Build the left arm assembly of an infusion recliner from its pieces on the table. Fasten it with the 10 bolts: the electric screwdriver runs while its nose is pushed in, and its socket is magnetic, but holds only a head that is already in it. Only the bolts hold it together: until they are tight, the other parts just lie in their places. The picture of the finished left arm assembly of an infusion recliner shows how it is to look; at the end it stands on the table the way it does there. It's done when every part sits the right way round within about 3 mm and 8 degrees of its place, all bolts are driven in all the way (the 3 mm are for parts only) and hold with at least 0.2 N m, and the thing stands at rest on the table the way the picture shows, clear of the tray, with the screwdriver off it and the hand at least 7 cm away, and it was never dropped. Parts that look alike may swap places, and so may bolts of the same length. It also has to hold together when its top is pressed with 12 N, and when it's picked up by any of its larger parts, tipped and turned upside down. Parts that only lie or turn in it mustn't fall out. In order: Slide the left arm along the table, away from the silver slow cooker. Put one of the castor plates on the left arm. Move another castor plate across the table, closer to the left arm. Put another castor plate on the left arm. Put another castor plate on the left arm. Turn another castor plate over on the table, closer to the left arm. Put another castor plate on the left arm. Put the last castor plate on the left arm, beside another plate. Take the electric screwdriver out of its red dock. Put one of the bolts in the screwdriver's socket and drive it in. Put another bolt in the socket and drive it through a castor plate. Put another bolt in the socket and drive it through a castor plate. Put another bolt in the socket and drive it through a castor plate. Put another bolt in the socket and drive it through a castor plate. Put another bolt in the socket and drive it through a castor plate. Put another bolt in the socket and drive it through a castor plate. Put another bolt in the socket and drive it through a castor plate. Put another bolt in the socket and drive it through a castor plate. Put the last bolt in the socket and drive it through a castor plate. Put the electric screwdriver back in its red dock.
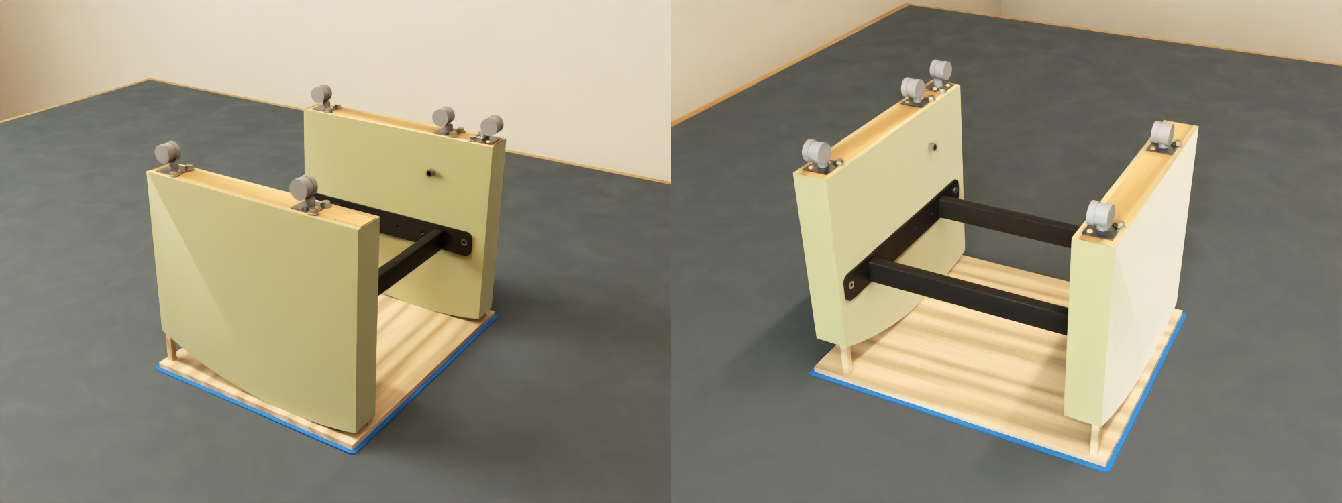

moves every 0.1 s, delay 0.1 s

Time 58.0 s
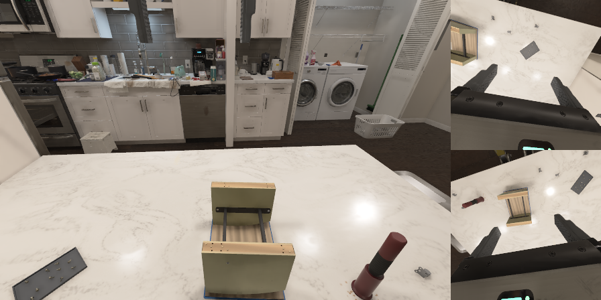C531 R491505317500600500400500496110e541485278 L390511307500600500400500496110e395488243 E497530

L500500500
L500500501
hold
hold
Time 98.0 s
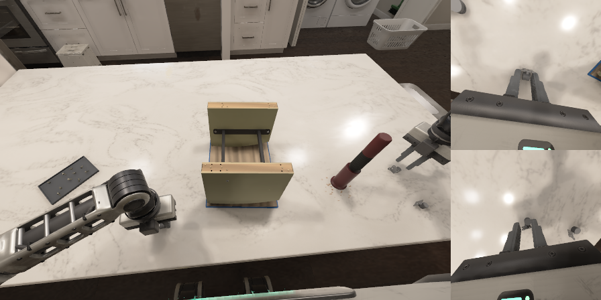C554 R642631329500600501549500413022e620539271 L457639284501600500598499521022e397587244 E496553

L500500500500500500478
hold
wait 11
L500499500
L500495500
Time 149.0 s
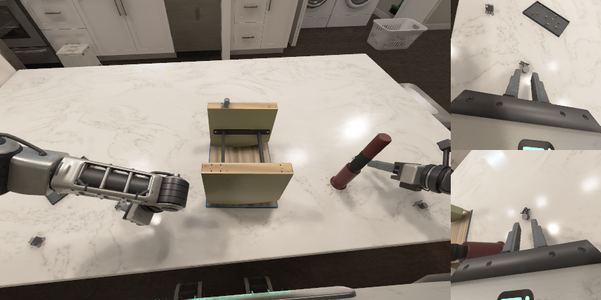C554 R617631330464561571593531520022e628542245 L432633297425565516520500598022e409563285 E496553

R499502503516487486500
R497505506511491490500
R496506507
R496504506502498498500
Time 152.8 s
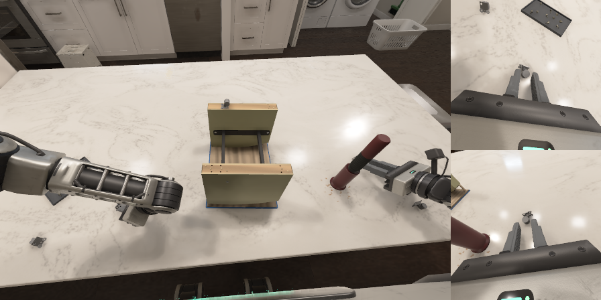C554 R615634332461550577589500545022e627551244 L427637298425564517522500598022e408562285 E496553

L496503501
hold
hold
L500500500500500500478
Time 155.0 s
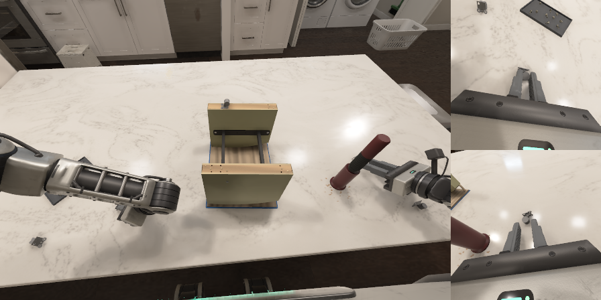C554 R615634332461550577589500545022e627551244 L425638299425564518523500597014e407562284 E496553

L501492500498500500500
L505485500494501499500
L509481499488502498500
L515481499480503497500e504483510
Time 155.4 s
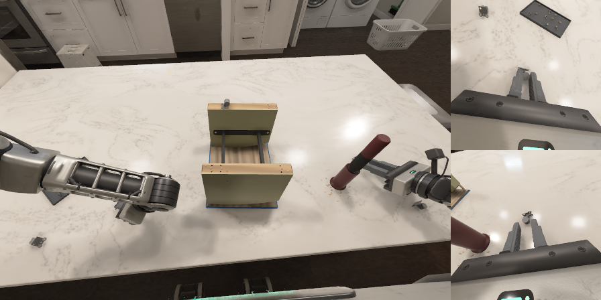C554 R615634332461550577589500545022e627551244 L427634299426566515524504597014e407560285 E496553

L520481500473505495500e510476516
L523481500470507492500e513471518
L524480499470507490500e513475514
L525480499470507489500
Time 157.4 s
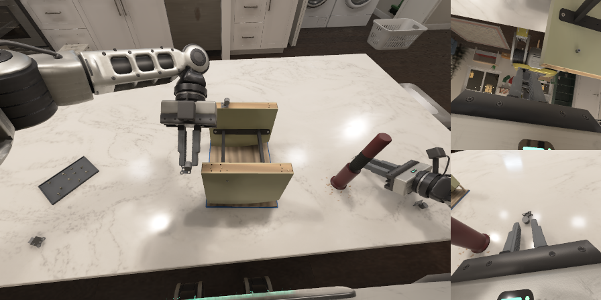C554 R615633332461550577589500545022e627550244 L483587300499555417600499498014e431541300 E496553

L538500506
L529506505
L518509503
L508509502
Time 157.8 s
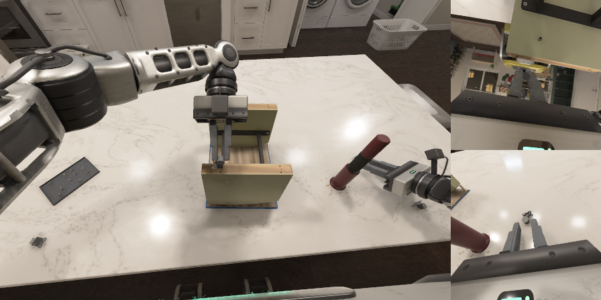C554 R615634332461550577589500545022e627551244 L499587303500554416600497498014e448543301 E496553

L503507501
L500504501
L500502500
hold
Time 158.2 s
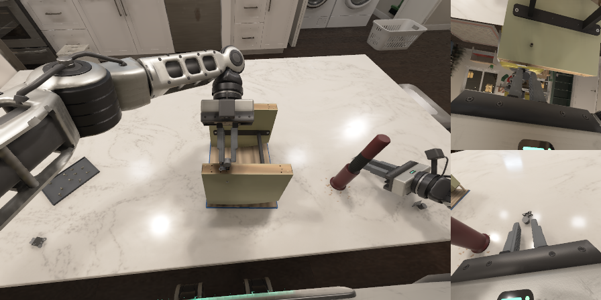C554 R615634332461550577589500545022e627551244 L501590304500554416600497498014e451545300 E496553

hold
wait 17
L500500500501500500500
L500501499502499500500
L499502499503499501500
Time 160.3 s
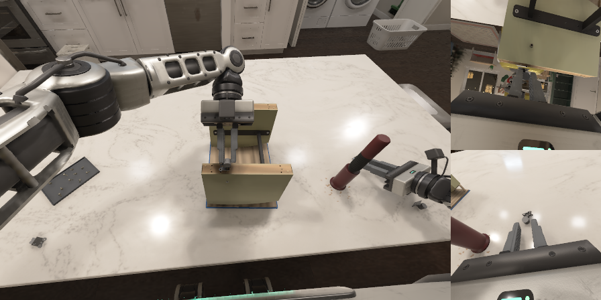C554 R615634332461550577589500545022e627551244 L501590303500555417600497498014e451545300 E496553

L499503500503498501500
L499504500503498500500
L500504500
L500503500
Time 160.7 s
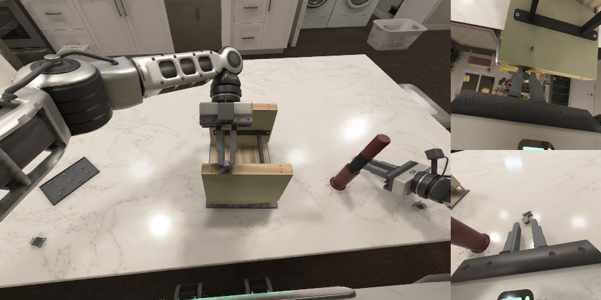C554 R615634332461550577589500545022e627551244 L501592303502559419600498500014e448544301 E496553

L500502500
hold
L500501500
hold
hold
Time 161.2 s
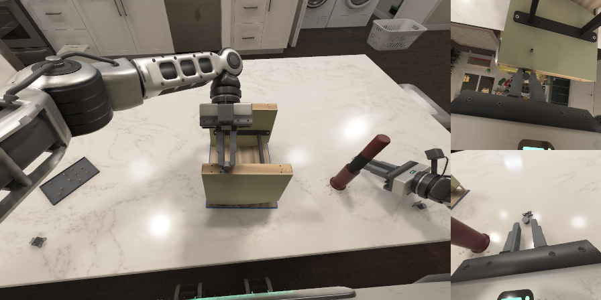C554 R615634332461550577589500545022e627551244 L501592303502559419600498500014e448545300 E496553

hold
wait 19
L500501500501500500515
L500501500501500500508
L500500500500500500500
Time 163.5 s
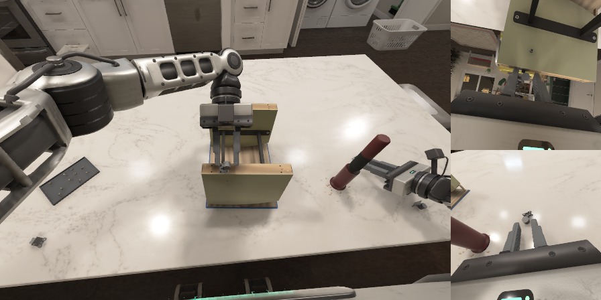C554 R615634332461550577589500545022e627551244 L501593303501559419600498500029e448545300 E496553

hold
L500499500
L500498501
L500496505
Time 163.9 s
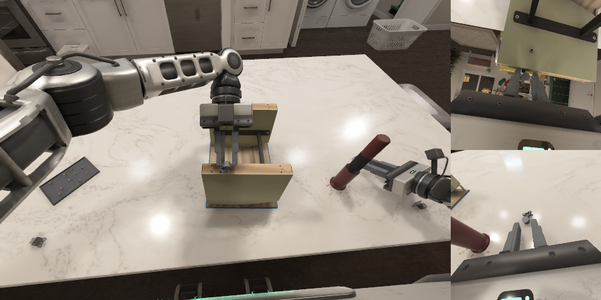C554 R615634332461550577589500545022e627551244 L501592303501559419600498500022e448545300 E496553

L500492510
L497490513501499500500
L491490512501498501500e496490502
L481493507502495502500
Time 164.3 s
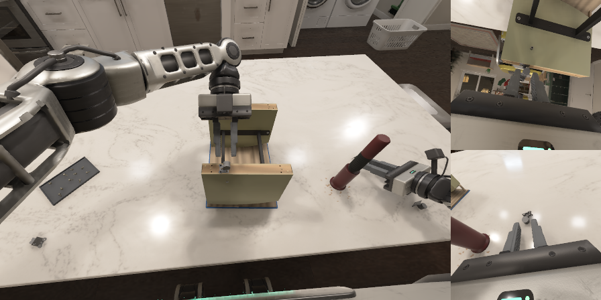C554 R615634332461550577589500545022e627551244 L500588308502559420600498501022e450543301 E496553

L470498500503492502500
L462504493504490502500
L458510489505489503500e440495490
L456513489505488503500
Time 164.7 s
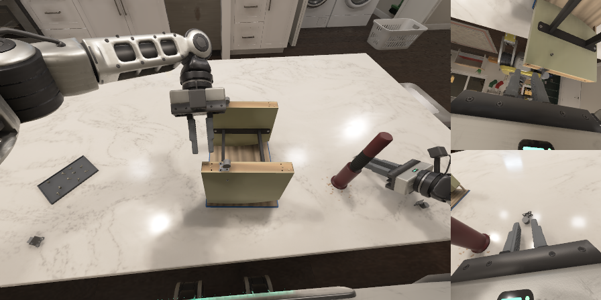C554 R615632332461550577589500545022e627549244 L486587307510564424599501514022e433539300 E496553

L456515488504488503500
L456516488504488503500e449499476
L456515488504488502500
L456515488503487502500
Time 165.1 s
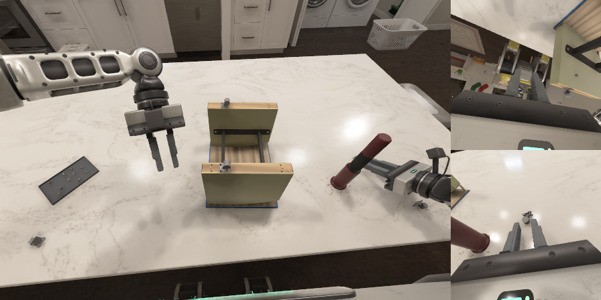C554 R615633332461550577589500545022e627551244 L466595302521570432594504533022e408538292 E496553

L456516487503487502500e460498467
L456516488503487502500
L456515489503487502500
L456515489502487502500
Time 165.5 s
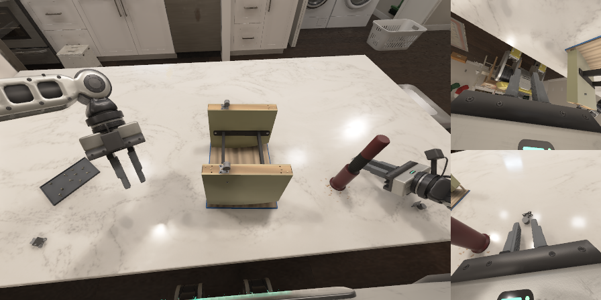C554 R615635332461550577589500545022e627552245 L447603296532574440586504552022e389539277 E496553

L457514489502488501500
L457515489502487501500
L456515488502487501500
L455514489502487501500
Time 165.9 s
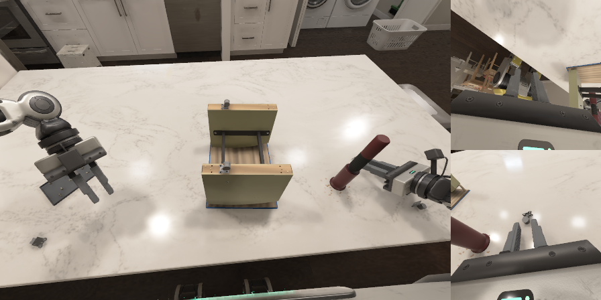C554 R615634332461550577589500545022e627552244 L427610291542576451573504568022e378540260 E496553

L456513489502487500500
L456514489501487500500
L456514489501487500500
L456514490501487500500
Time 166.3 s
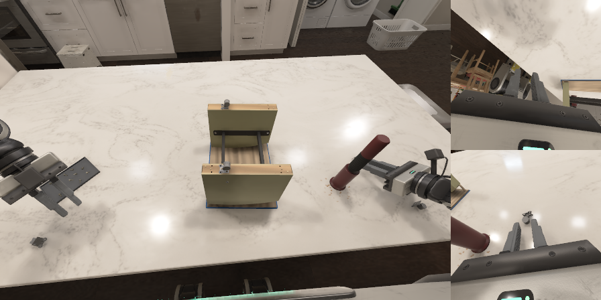C554 R615634332461550577589500545022e627552244 L407616286551577462558502581022e373539245 E496553

L456515489501486499500
L456515489500486499500
L456515489500487499500
L457515489500487498500
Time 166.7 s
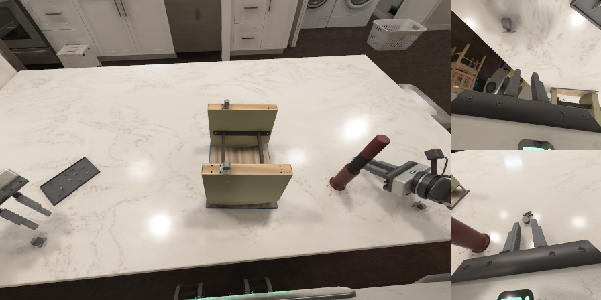C554 R615634332461550577589500545022e627552245 L388622282559576474539500592022e371539238 E496553

L458516489500488498500e502507508
L465516491500489499500
L477514493500492499500
L489514493500495499500
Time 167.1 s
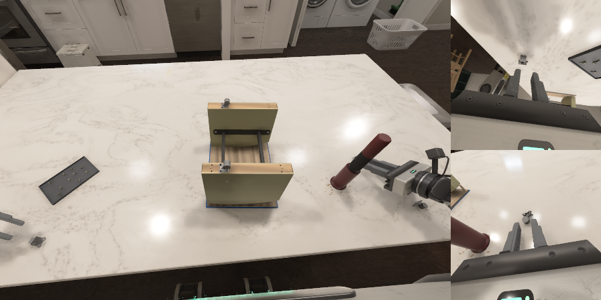C554 R615634332461550577589500545022e627551244 L371628277565575486522499597022e372542241 E496553

L498511496500497500500
L502506498
hold
L500501500
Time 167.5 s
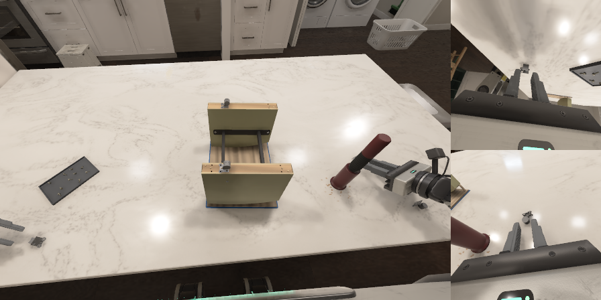C554 R615634332461550577589500545022e627551244 L370632276566574488519499598022e373545242 E496553

hold
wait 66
R500501501
R499502503
R497503505500501500500
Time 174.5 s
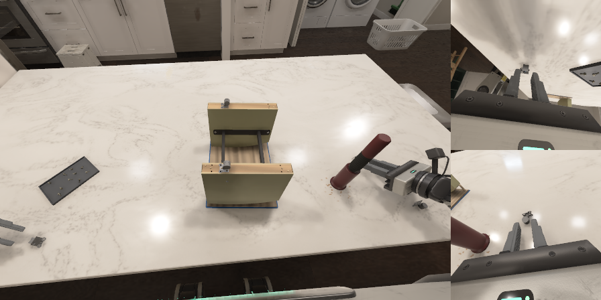C554 R615634332461550577589500545022e627551244 L370632276566574488519499598022e373545242 E496553

R495505507
R494506509
R495507509
R496506508
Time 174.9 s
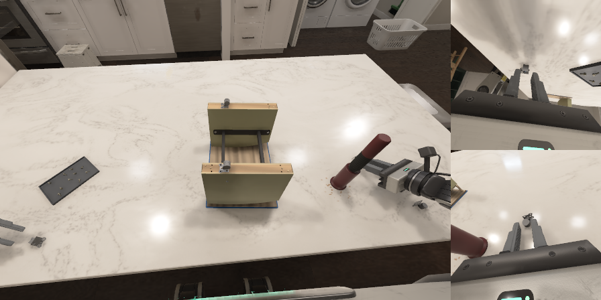C554 R613636335461550577590500544022e626554246 L370632276566574488519499598022e373545242 E496553

R497504507
R497503504
R499501502
hold
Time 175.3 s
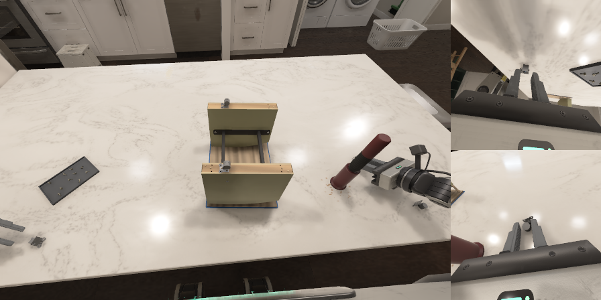C554 R612638338461550577590500544022e624557247 L370632276566574488519499598022e373545242 E496553

hold
R500500500500500500478
hold
hold
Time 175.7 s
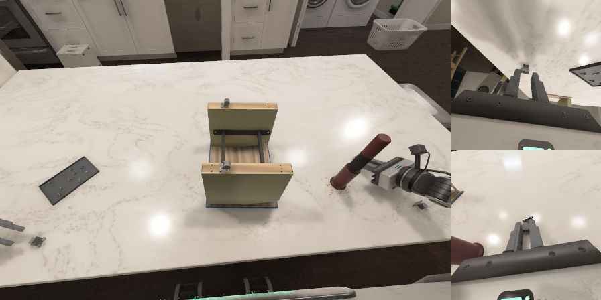C554 R612638338461550577590500544014e624557247 L370632276566574488519499598022e373545242 E496553

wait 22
Re499504496
Re498508492
Re498509491
Re497509491
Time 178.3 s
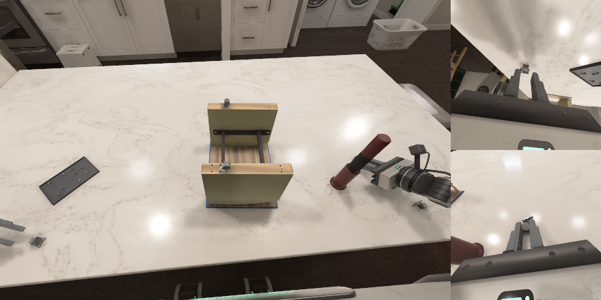C554 R611638338461550577590500545014e624559246 L370632276566574488519499598022e373546242 E496553

Re497510491
Re496511491
Re495511491
Re495511491
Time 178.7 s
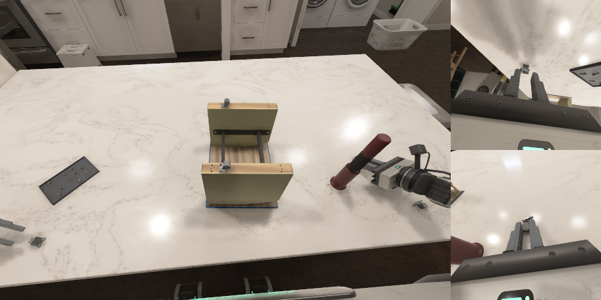C554 R612638338461550577590500544014e623563242 L370632276566574488519499598022e373545242 E496553

Re495512491
Re494513491
Re492513492
Re491514492
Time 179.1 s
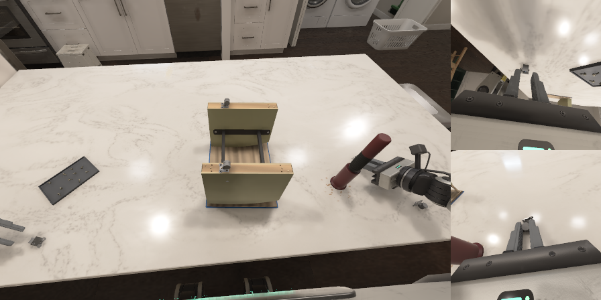C554 R612637338462550577590500544014e620569238 L370632276566574488519499598022e373545242 E496553

Re490515493
Re490515493
Re488516494
Re486517494
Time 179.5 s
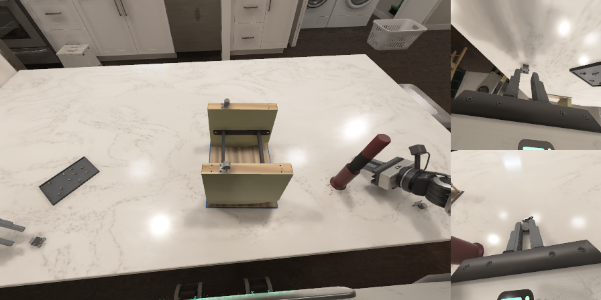C554 R612638338461550577590500544014e616575235 L370632276566574488519499598022e373546242 E496553

Re485518496
Re483519497
Re482519499
Re480519500
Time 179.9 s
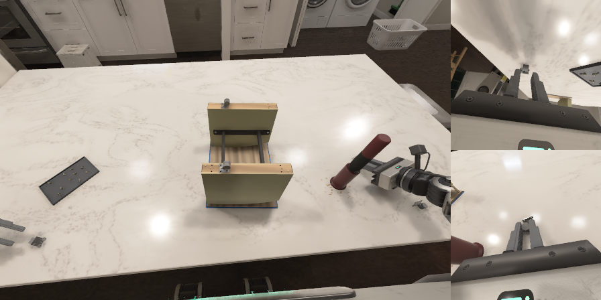C554 R612638338461550577590500544014e609583233 L370632276566574488519499598022e373546242 E496553

Re479519503
R500499500e480516504
R500496500
R499490500
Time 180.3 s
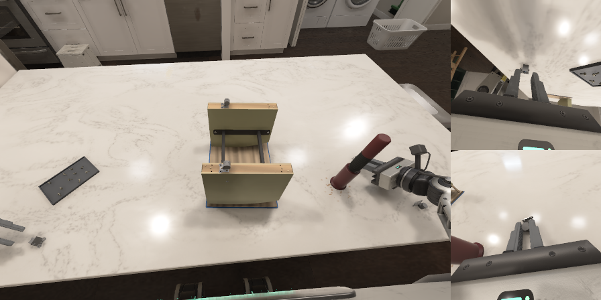C554 R612638338461550578590500544014e600591234 L370632276566574488519499598022e373545242 E496553

R498479501
R495470502
R491462503e509491489
R489456503
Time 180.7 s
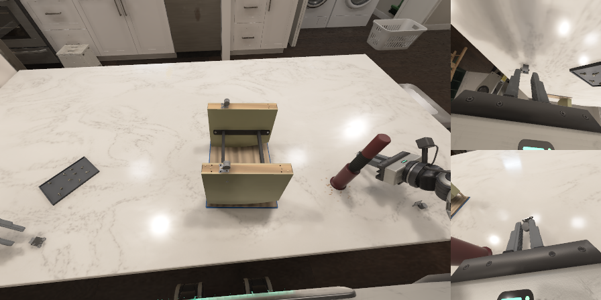C554 R611629339462550578590500544014e603589231 L370632276566574488519499598022e373546242 E496553

R487452503
R486451503501499499500
R486453503502498497500
R487455503502497494500e513487501
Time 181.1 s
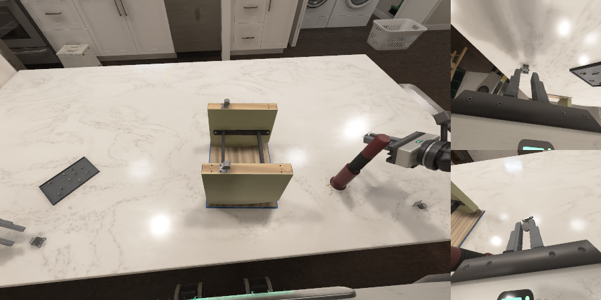C554 R605609340462550578590499545014e609583227 L370633276566574488519499598022e373546243 E496553

R488459503504493487500
R489462503507490481500
R490465502508487476500
R490469502508486473500
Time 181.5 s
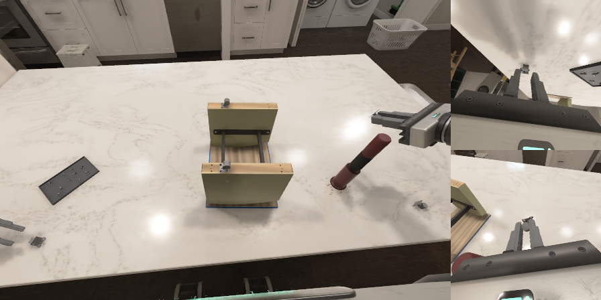C554 R600590341464552577583479552014e615576228 L370632276566574488519499598022e373545242 E496553

R486475504508485472500
R481482505508485472500
R475490506508484472500
R470496507507484472500
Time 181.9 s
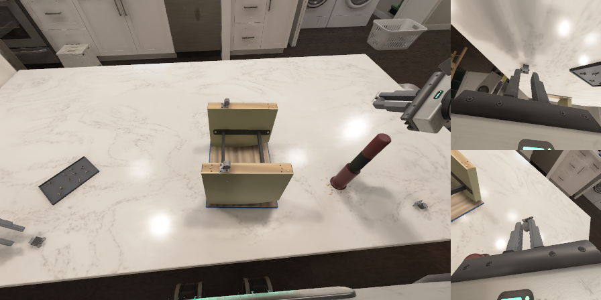C554 R593578343471557577552442563014e621567232 L370632276566574488519499598022e373545242 E496553

R467499507506484473500
R467500507506483473500
R470501506505484474500e503485527
R472501506504485476500e493509528
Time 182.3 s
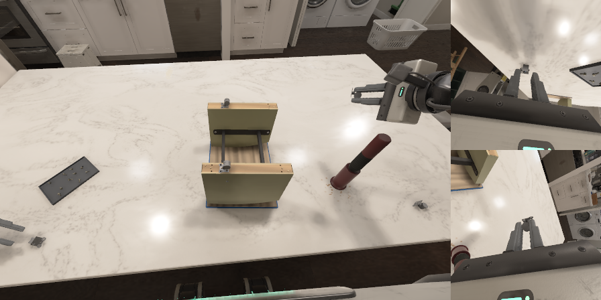C554 R579578346477561576506423563014e626555241 L370632276566574488519499598022e373545242 E496553

R470501507503484476500
R467500508503482474500
R466500508503481473500
R466500507503481473500 L500500500
